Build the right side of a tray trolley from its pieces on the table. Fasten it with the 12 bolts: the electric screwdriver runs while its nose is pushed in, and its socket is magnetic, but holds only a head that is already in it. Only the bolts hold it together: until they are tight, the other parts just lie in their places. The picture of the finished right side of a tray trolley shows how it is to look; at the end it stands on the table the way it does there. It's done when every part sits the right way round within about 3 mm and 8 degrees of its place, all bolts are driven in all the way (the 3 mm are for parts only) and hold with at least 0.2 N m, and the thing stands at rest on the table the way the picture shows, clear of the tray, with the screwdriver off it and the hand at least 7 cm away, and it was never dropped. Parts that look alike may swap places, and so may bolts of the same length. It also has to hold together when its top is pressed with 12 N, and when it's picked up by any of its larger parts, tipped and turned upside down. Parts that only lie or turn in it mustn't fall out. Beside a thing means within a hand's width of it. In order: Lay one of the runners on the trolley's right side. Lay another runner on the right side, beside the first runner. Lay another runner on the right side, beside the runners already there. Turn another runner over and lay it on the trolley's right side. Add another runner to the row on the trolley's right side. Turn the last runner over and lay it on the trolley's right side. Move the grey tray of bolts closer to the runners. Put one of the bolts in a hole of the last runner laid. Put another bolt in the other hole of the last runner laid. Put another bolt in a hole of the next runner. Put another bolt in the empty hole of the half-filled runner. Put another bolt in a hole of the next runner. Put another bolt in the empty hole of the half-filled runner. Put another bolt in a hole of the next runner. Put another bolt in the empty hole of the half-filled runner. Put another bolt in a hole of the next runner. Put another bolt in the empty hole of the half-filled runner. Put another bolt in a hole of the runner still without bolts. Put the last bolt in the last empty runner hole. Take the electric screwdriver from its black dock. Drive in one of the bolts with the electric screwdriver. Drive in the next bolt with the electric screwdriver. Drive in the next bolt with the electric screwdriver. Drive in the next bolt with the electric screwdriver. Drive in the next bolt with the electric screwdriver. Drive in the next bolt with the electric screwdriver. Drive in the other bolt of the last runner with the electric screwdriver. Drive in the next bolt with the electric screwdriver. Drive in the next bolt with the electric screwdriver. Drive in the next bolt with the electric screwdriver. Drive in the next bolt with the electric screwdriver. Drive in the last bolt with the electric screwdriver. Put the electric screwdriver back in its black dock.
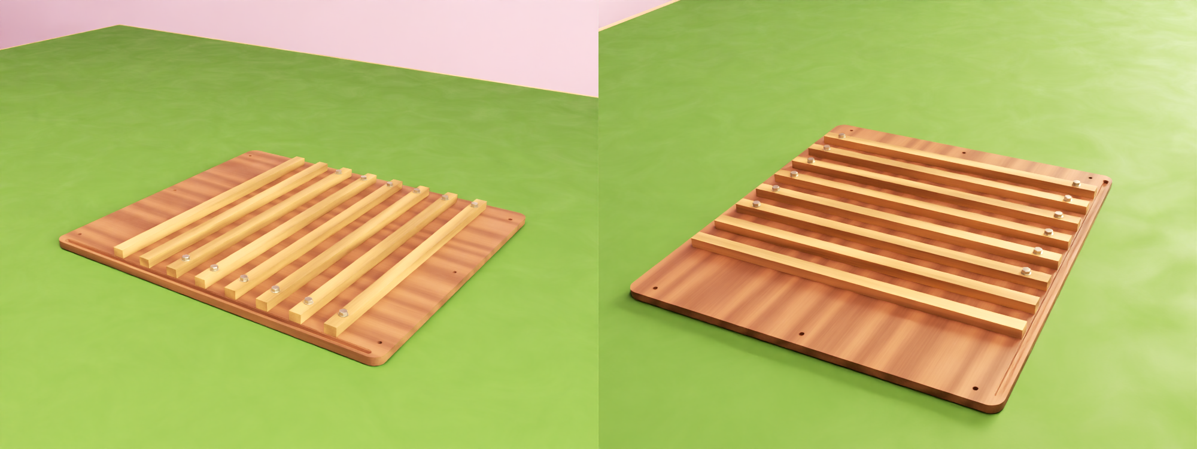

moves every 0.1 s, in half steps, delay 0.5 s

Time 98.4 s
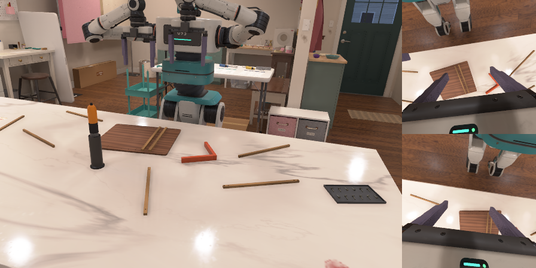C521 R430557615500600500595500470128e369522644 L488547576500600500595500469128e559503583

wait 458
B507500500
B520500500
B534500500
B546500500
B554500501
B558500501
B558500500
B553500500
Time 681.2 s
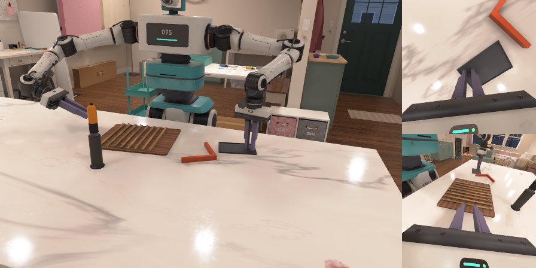C521 R389599551590544494493500400025e343538622 L553619523502600503415500552014e598529576

hold
hold
hold
hold
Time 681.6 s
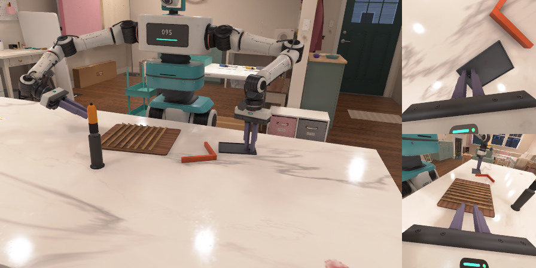C521 R389599551590544494493500400025e343538622 L553620523502600503414500552014e597529575

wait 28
L500502500500500500487
hold
hold
hold
L498494501
L494470500498502501500
L478452497495504506500
L440460496491514518500
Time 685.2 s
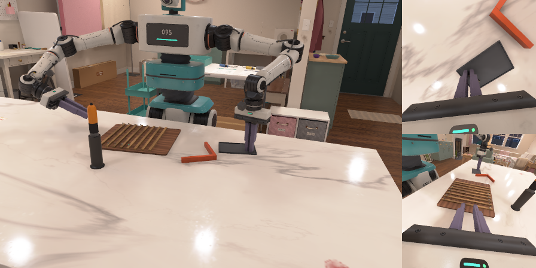C521 R389599551590544494493500400025e343538622 L553620523502600503414500552007e597529575

L407476492486522530500
L394486492484524535500
L392490490482526535500
L388492492482526535500
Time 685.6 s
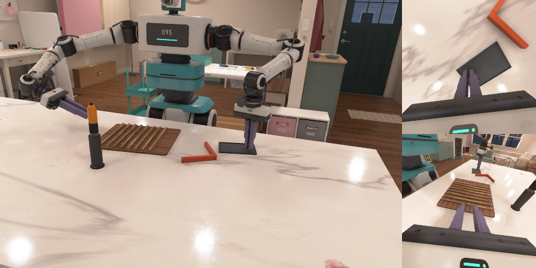C521 R389599551590544494493500400025e343538622 L551616522501600502415500553006e598529576

L387492494482526535500
L389492493482526537500e488514483
L388492492482526537500
L388490492482526535500
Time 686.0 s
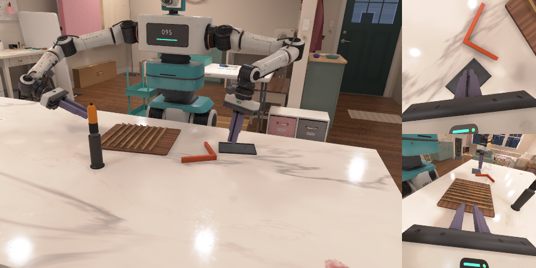C521 R389599551590544494493500400025e343538622 L532611521480598493426489566006e598528576

L389488493482526535500
L389488495482526535500
L392490497482524535500
L392490499482524535500
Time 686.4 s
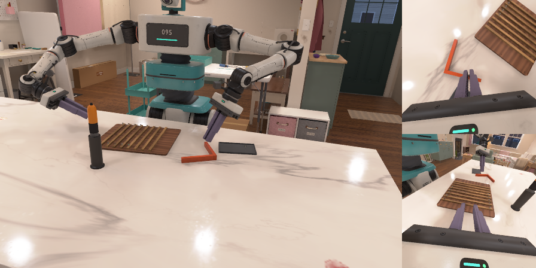C521 R389599551590544494493500400025e343538622 L507609519453587488445482581006e596531574

L392490499482526535500
L392488497482526535500
L394488498482526535500
L397486499481524533500
